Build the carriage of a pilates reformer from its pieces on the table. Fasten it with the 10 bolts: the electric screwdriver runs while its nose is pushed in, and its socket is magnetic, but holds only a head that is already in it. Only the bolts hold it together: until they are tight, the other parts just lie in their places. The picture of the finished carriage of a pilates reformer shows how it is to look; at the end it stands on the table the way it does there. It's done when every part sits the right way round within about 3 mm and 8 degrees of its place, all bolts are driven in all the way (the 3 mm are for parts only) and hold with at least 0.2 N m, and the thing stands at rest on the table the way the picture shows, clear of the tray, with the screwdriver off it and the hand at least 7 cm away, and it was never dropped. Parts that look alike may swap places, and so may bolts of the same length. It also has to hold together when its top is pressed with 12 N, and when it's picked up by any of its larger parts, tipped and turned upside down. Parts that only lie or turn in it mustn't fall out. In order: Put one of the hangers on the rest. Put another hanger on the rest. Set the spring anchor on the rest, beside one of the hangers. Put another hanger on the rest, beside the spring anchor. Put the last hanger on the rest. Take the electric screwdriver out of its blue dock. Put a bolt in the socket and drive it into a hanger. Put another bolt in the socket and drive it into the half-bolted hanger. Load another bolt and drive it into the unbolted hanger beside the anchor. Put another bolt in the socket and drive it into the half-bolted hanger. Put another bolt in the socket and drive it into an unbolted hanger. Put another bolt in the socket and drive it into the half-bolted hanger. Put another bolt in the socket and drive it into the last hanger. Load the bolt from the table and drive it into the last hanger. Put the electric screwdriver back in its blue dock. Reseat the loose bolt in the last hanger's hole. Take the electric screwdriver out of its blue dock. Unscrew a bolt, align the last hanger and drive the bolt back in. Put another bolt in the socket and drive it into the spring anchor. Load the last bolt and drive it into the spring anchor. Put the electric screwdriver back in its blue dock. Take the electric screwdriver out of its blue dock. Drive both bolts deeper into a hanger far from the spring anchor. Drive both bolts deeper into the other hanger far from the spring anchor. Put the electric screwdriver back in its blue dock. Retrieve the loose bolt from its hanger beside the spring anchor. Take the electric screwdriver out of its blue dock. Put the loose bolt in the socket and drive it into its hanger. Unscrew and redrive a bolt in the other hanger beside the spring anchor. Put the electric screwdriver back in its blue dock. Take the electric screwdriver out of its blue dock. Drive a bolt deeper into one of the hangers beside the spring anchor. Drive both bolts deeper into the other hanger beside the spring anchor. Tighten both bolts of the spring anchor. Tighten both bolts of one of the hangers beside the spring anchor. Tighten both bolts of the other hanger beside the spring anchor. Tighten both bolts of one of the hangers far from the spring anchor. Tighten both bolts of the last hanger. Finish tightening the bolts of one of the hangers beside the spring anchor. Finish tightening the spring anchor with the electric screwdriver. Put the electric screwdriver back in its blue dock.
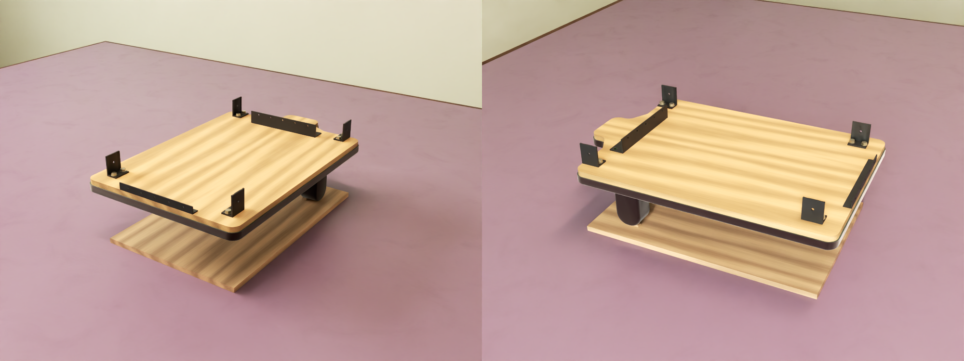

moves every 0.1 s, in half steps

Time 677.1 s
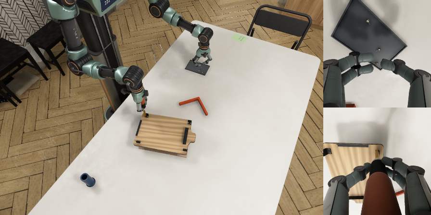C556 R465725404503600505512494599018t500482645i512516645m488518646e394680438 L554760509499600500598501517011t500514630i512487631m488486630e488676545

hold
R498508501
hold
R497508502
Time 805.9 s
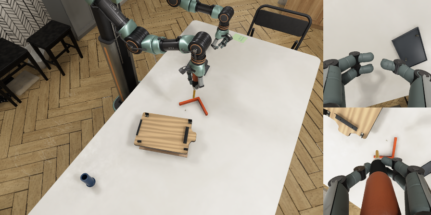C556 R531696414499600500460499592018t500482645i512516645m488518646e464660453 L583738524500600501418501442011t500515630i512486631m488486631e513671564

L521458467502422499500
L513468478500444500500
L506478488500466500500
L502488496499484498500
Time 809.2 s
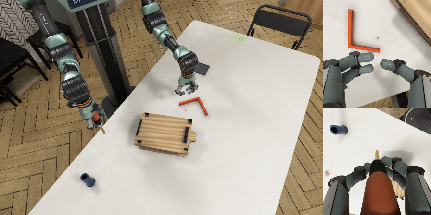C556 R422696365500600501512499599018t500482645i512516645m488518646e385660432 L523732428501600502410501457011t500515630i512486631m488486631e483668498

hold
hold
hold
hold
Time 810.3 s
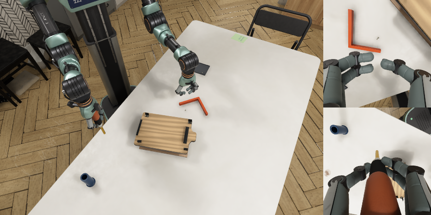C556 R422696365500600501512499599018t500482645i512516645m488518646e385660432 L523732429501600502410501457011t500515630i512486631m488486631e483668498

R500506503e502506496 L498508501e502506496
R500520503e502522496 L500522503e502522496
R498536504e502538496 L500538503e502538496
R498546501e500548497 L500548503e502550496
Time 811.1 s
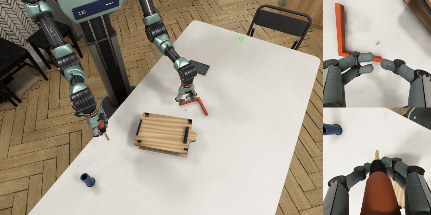C556 R422715366500600500512500599018t500482645i512516645m488518646e384676433 L523752429501600501410501457011t500515630i512486631m488486631e483683498

R500558503e506576491 L500558503e504582495
R500546500e506572488 L500548500e504580495
R498536501e508564487 L500538500e504574495
R498518501e508548487 L500522500e504558495
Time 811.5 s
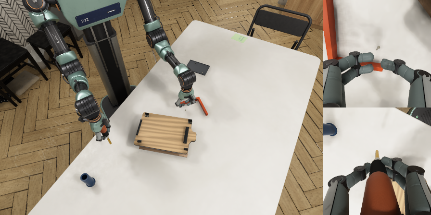C556 R422725366500600500512500599018t500482645i512516645m488518646e384686433 L523762429501600501410501457011t500515630i512486631m488486631e483693498

Re506532488 Le504538495
hold
hold
hold
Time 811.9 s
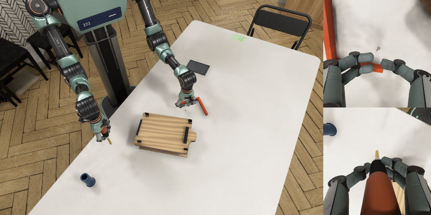C556 R422725365500600501512499599018t500482645i512516645m488518646e385690432 L523762429501600502410501457011t500515630i512486631m488486631e483698498

hold
hold
hold
L500496500
L502496499
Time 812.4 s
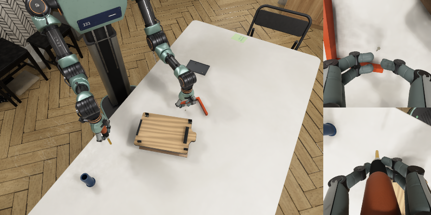C556 R422726366500600501512499599018t500482645i512516645m488518646e385690432 L523762429501600502410501457011t500515630i512486631m488486631e484698498

L503496500
hold
L501496502
hold
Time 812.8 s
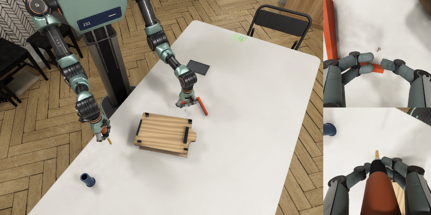C556 R422726366500600501512499599018t500482645i512516645m488518646e385690432 L524762428501600502410501457011t500515630i512486631m488486631e484698498

hold
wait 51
L498500504499502498500
L497510502497506500500
L497522502497510500500
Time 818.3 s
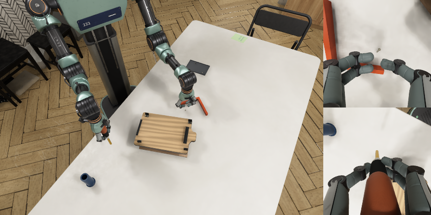C556 R422726366500600501512499599018t500482645i512516645m488518646e385690432 L524763428501600501409501459011t500515630i512486631m488486631e484698498

L498532504500514500500
L498538504500514500500
L497534502
L497524502499504498500
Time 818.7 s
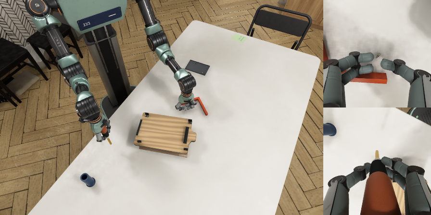C556 R422726366500600501512499599018t500482645i512516645m488518646e385690432 L523771429501600501406501466011t500515630i512486631m488486631e484697497

L497516502
L498512501
L498506501
L500502503
L500502503
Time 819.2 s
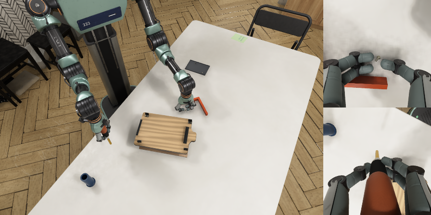C556 R422726366500600501512499599018t500482645i512516645m488518646e385690432 L523773428502600500406502467011t500515629i512487631m488487631e484697497

Lt500495500i500505500m500505500
hold
Lt500495500i500505500m500505500
Lt500496500i500505500m500505500
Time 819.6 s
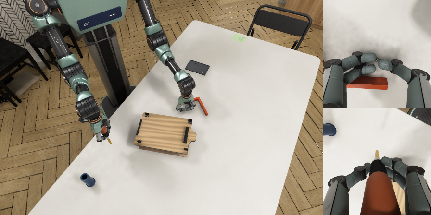C556 R422726366500600501512499599018t500482645i512516645m488518646e385690432 L524773428502600500406502467002t500510629i512491631m488491630e484697497

Lt500497500i500505500m500505500
Lt500497500
Lt500501500i500500499m500500499
Lt500499499i500501499m500500499
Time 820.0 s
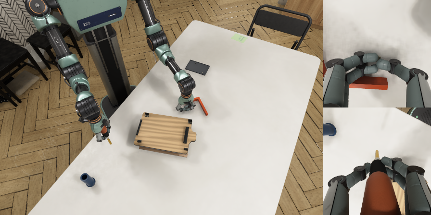C556 R422726366500600501512499599018t500482645i512516645m488518646e385690432 L524773428502600500406502467000t500508629i512493630m488495630e484697497

Lt500499498i500502498m500500499
L496498505t500498499i500503499m500501500
L496494505
L498486504i500502500m500501500
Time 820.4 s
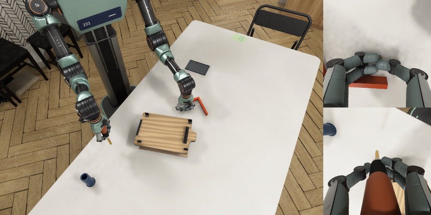C556 R422726366500600501512499599018t500482645i512516645m488518646e385690432 L523773429501600501406501467000t500506628i512495629m488495630e484697497

L498480501i500502500m500501500
L498474501t500499500
L497468502m500502500
L498464501
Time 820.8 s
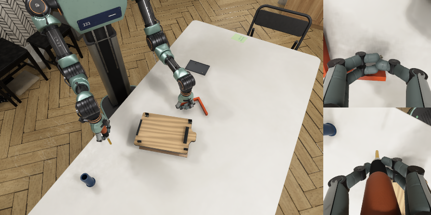C556 R422726366500600501512499599018t500482645i512516645m488518646e385690432 L523768429502600500406502467000t500506628i512496630m488496630e483698498

L498468501t500498499
L498480501
hold
L498498504i500502499
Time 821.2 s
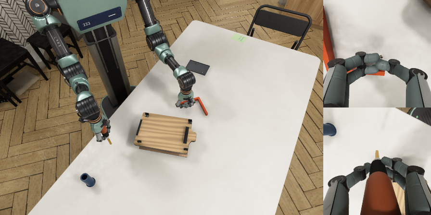C556 R422726366500600501512499599018t500482645i512516645m488518646e385690432 L523765428502600500406502467000t500506628i512496630m488496630e483698498

hold
hold
hold
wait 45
R500492503499500498500 L498494501
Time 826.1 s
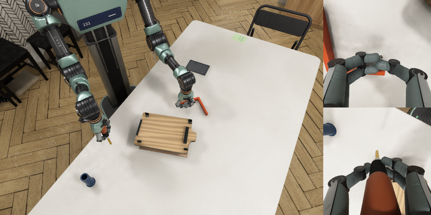C556 R422726366500600501512499599018t500482645i512516645m488518646e385690432 L523765429501600500406502467000t500506628i512496630m488496630e483699499

R500484500495500496500 L498488501
R500472500487500492500 L498478501
R498460501478500487500 L498470501
R498450504470500483500 L498466501
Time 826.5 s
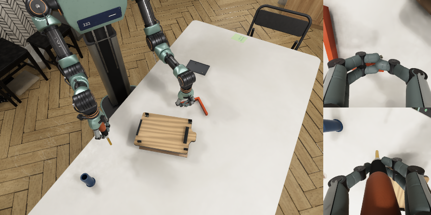C556 R423720365507599489512510599018t500482645i512516645m488518646e383693435 L523760428502600500406502467000t500506628i512496630m488496630e483699499

R498444507469500481500 L500470503
R499448508473500483500 L500478503
R498460507480500490500
R496476505488500494500
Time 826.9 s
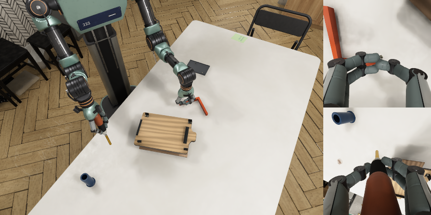C556 R422711366516595472514526596018t500482645i512516645m488518646e381698441 L523757429501600500406502467000t500506628i512496630m488496630e483699499

R498488504
hold
Rm500472486
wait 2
B500500503
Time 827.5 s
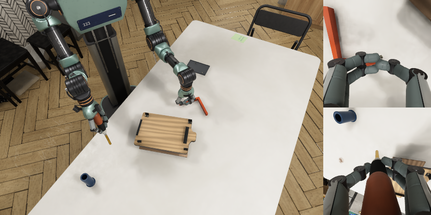C556 R422711366517594471514527595018t500482645i512516645m488518646e380698442 L523757428501600500406502467000t500506628i512496630m488496630e483699499

B500500512
B500500527
B500500542
L501498504 B500500555
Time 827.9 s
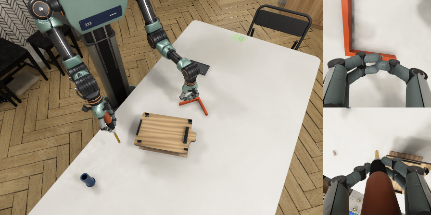C556 R436711368519594473506526596018t500482645i512516645m488518646e385698441 L530757439502600501409502459000t500506628i512496630m488496630e484699504

B500500565
B500500573
B500500576
B500500578
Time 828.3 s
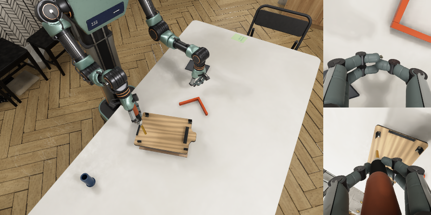C556 R467711379524594477486526595018t500482645i512516645m488518646e402698439 L545757468501600501419501441000t500506628i512496630m488496630e486699521

B500500577
B500500568
B500500559
B500500546
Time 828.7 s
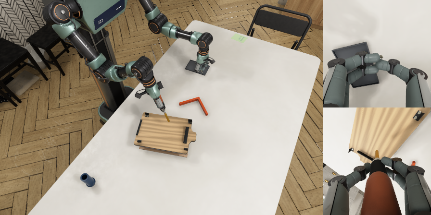C556 R493711394528594482469527591018t500482645i512515645m488518646e418698442 L552757496501600501432501427000t500506628i512496630m488496630e485699538

B500500534
B500500518
B504503506
B514511500
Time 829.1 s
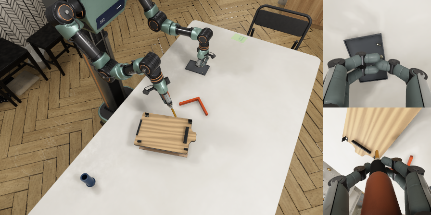C556 R499710399529594484464527590018t500482645i512515645m488518646e424698443 L554757504501600501435502424000t500506628i512496630m488496630e484699544

B528521499
B537529500
B539531500
B534527500
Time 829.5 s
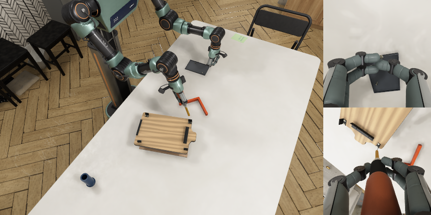C556 R519711401529594484464526590018t500482645i512515645m488518646e441698445 L574758506501600501435501424000t500506628i512496630m488496630e501698546

B523518500
hold
hold
hold
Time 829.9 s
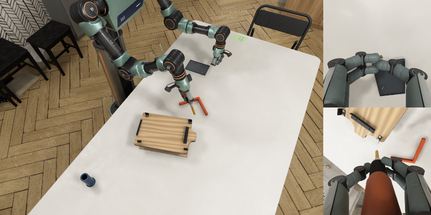C556 R522710401529594484464527590018t500482645i512515645m488518646e448699446 L577757506501600501435502424000t500506628i512496630m488496630e507699547

hold
hold
hold
hold
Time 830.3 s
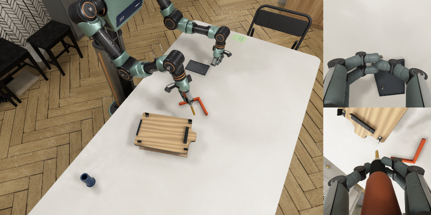C556 R523711401529594484464526590018t500482645i512515645m488518646e448698446 L578757506501600501435501424000t500506628i512496630m488496630e508699547

hold
hold
hold
hold
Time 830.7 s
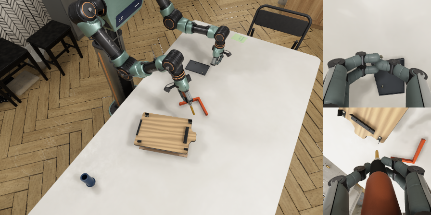C556 R522710401529594484464527590018t500482645i512515645m488518646e448698446 L577757506501600501435502424000t500506628i512496630m488496630e508699547

hold
hold
hold
hold
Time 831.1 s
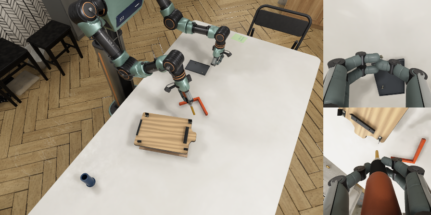C556 R523711401529594484464527590018t500482645i512515645m488518646e448698446 L578757506501600501435502424000t500506628i512496630m488496630e508699547

hold
hold
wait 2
R498496504502502499500 L496498498
R497498510508506494500 L492496489497504502500
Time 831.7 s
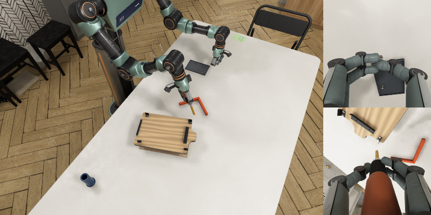C556 R523711401529594484465526590018t500482645i512515645m488518646e448698446 L578757506501600501435502424000t500506628i512496630m488496630e508699547

R496500518517512490500 L485496476493510508500
R491502529533520483500 L475496459490518513500
R488500544546530478500 L464496442484524519500
R480496557559536479500 L454492424481530521500
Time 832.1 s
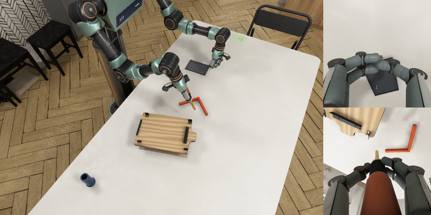C556 R522711407538592498480510597018t500482645i512515645m488518646e442701443 L573757498492600494427490432000t500506628i512496630m488496630e509697543

R475490571569538482500 L447488418477532522500
R468482578575536487500 L441484414474534522500
R465480578574532493500 L440480415474534522500
R472486573564526500500 L439474414472536523500
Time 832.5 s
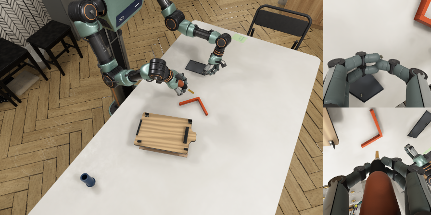C556 R517709423551581530504463593018t500482645i512515645m488518646e427704437 L561754480474595482417468454000t500506628i512496630m488496630e510693535

R484496559548518502500t500531484 L442470421473534520500t500498499m500502499
R499508546531510502500 L440464422471534521500t500497499i500502499
R505514531516504501500 L437462428471532521500t500497498i500503499m500503498
R509514518506500501500 L436458433470532520500t500496498
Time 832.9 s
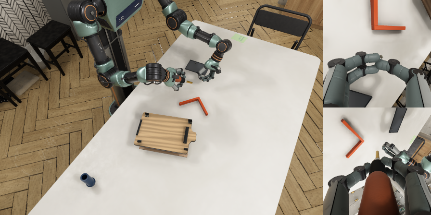C556 R516710433553572544513442580018t500482645i512515645m488518646e423706440 L548748463455585473416449483000t500506628i512496630m488496630e512686528

R506510511 L436458438469530518500
L444456447472526516500
L451460457477522512500
L467470472484516509500m500503499
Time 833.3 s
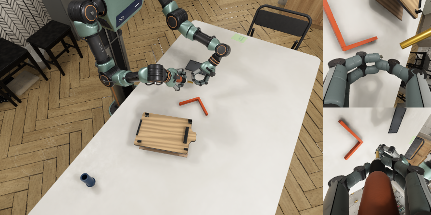C556 R517712434553572545513441580018t500482645i512515645m488518646e423706442 L537740451440573468421439509000t500505629i512497630m488497630e513682522

L477480482489510506500
hold
L494496502
L498498504498500501500
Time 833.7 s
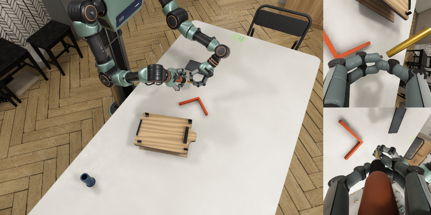C556 R517712434553572545513441580018t500482645i512515645m488518646e423706442 L534737448437570468423438516000t500505629i512497630m488497630e513680521

L498498504
hold
hold
hold
hold
hold
hold
Rm500473487
hold
hold
hold
hold
hold
hold
hold
hold
Rt500531483
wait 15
R498500501
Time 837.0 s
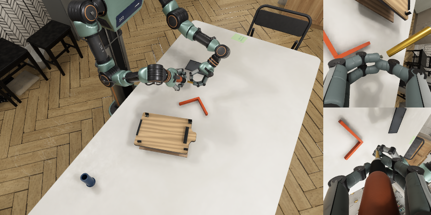C556 R517712434553572545512441580018t500482645i512515645m488518646e423706442 L534737448436570467423438516000t500505629i512497630m488497630e513680521

R497508502
R498510504
R502508506 L498496504
R505504506
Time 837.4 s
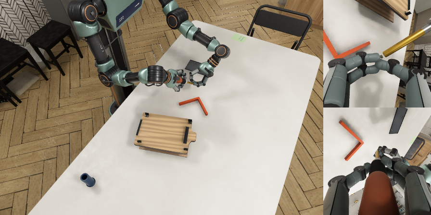C556 R517714434553572545513441580018t500482645i512515645m488518646e423707443 L534737448436570467423438516000t500505629i512497630m488497630e513680521

R503502508
R499500506
R499502506
R501502504
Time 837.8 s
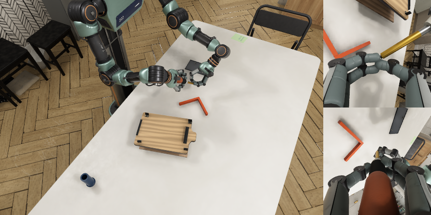C556 R518715435553572545512441580018t500482645i512515645m488518646e423707444 L534737449436570467423438516000t500505628i512496630m488497630e513680521

L496496501500500500500m500502499
R501500502484480489500 Lt500498499
R501500502465454473500
R501498502457440465500
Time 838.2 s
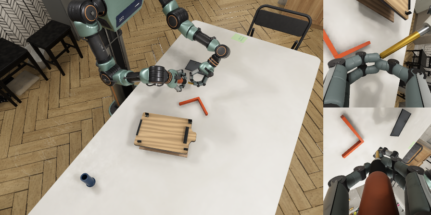C556 R518715435552573544496450586018t500482645i512515645m488518646e424707444 L534737449436570467424438516000t500505629i512496630m488497630e513680521

R500498503455438463500
R500498503480472483500
R498498504514522512500i500479491
R498498504539554533500 Li500503499
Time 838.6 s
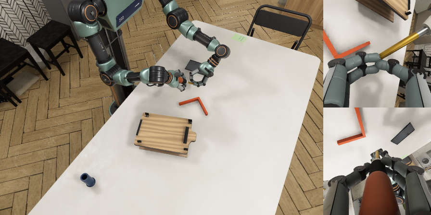C556 R518716435552573544476463590018t500482645i512515645m488518646e424707444 L534737448436570467424438516000t500505629i512496630m488497630e513680521

R499498506546562538500
R499498506549566539500
R499496506549568539500
R499496506549566539500
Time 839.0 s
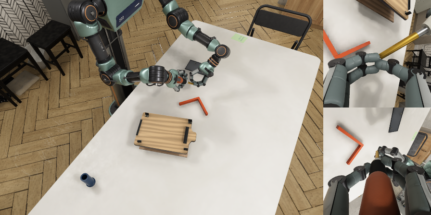C556 R518716435553572545529435571018t500482645i512515645m488518646e424707445 L534737449436570467424438516000t500505629i512496631m488497630e513680521

R499496506546562536500
R499498506521526515500
R500498503485478486500
R501498502459446468500
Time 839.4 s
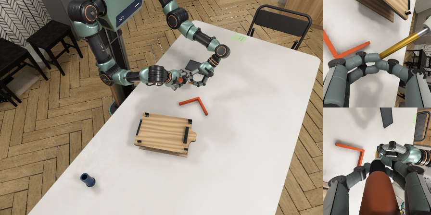C556 R518715436553572545547431555018t500482645i512515645m488518646e423707445 L534737449436570467424438516000t500505629i512496631m488497630e513680521

R500498500453438463500
R498496501464452472500
R498494501482476486500
R497494502
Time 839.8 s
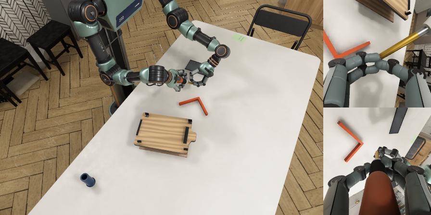C556 R518715435553572545513441580018t500482645i512515645m488518646e424707444 L534737448436570467424438516000t500505629i512496630m488497630e513680521

R496494501 L497496502
hold
hold
hold
hold
